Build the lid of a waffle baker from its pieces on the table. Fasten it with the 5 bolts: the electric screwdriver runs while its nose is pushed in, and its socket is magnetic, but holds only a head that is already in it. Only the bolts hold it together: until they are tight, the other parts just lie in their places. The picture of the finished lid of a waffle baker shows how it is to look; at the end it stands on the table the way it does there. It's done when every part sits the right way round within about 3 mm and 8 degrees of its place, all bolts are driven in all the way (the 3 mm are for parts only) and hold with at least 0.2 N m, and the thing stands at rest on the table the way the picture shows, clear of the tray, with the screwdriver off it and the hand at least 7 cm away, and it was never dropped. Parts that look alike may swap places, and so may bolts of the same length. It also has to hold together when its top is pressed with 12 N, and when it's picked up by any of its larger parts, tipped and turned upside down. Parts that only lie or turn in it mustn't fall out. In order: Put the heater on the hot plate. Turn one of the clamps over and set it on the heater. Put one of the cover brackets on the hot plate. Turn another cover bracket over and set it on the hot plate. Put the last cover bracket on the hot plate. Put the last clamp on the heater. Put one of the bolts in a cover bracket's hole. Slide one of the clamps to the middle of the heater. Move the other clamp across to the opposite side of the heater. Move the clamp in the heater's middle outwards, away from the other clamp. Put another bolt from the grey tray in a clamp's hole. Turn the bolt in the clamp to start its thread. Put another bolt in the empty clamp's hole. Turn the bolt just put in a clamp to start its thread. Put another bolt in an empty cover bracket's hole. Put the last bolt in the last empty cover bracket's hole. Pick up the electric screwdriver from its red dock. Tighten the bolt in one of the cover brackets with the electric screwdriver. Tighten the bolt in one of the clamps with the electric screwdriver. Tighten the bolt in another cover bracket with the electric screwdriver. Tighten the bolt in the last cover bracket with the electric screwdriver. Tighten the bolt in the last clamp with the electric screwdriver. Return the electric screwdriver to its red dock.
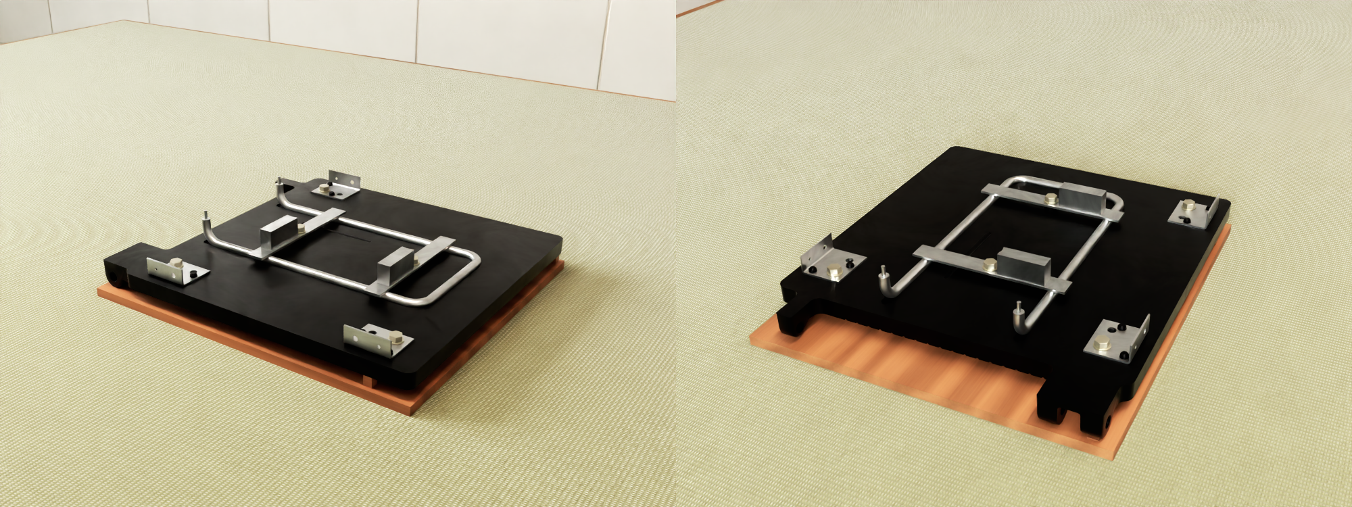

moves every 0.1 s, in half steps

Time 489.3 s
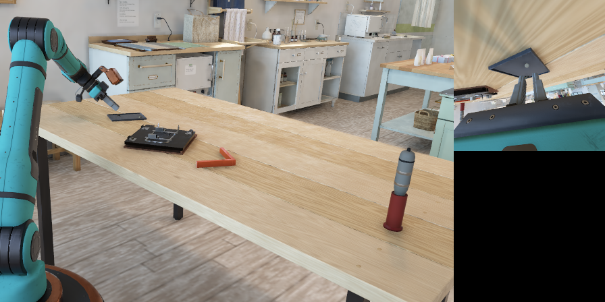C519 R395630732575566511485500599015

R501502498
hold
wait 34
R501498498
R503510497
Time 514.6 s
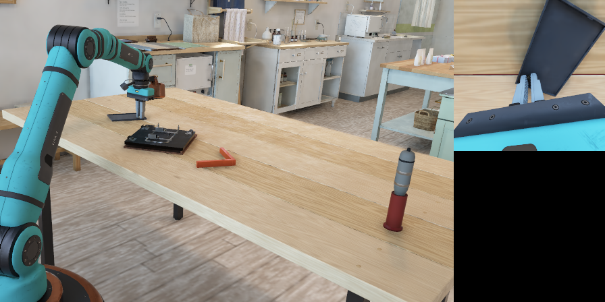C519 R419638732500600500412500548008

R501496498
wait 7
R499488498
R494478498
R489482501
R483494501
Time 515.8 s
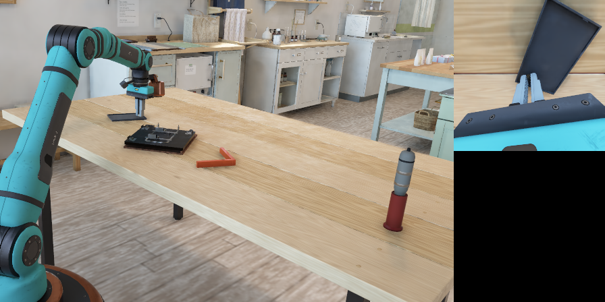C519 R419635732500600500412500548008

R487508503
R492512500
hold
R499502496500500500514
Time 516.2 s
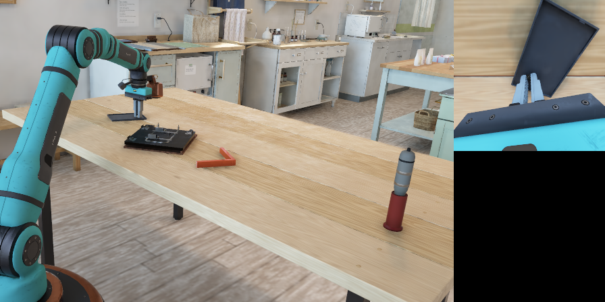C519 R417638732500600500412500548008

R499498498501500498507
hold
R501496498
hold
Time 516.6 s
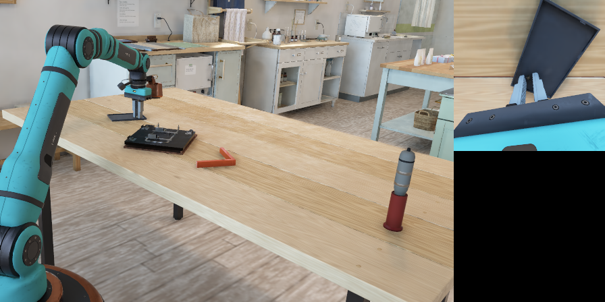C519 R417638732501600500412501548015

hold
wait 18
R499490498
R498480499
R499468498504500499500
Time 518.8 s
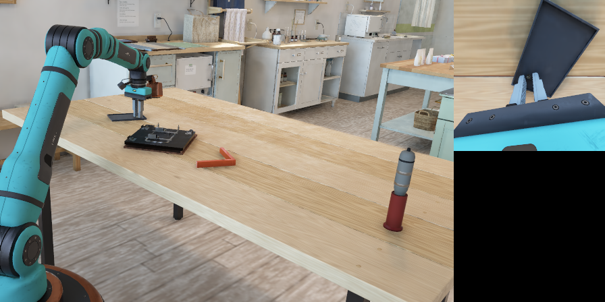C519 R417637732501600500412501548015

R501460496512498495500
R500462494527496487500
R499468496543494479500
R497474497554492472500
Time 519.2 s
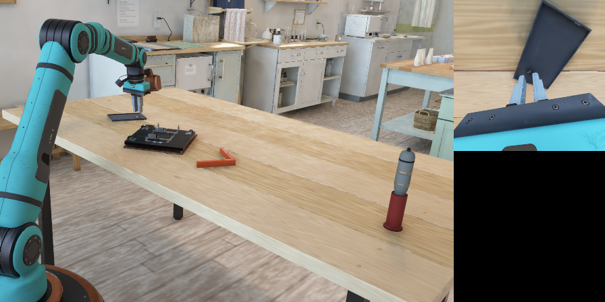C519 R417631732507599513412500547015

R499478496558492471500
R499484496560490471500
R499488496560492471500
R497494495557492475500
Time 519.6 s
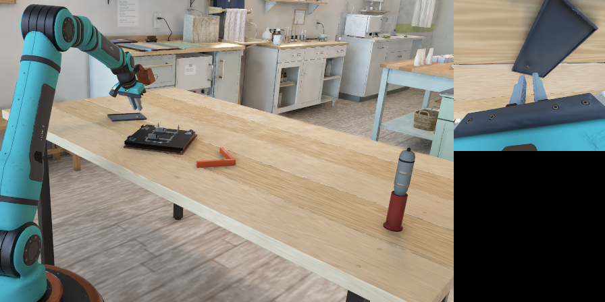C519 R417628732523586546409501542015

R497500495552494477500
R499508496542496483500
R499512498530498488500
R496510499519498493500
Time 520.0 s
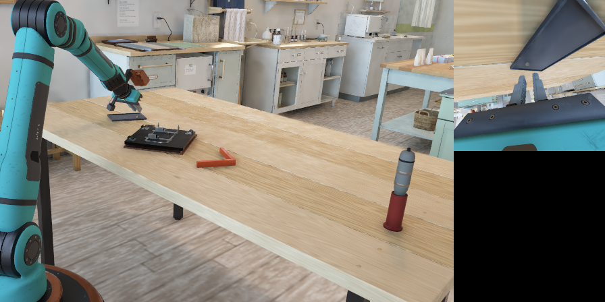C519 R417630732530567568409501540015

hold
hold
hold
hold
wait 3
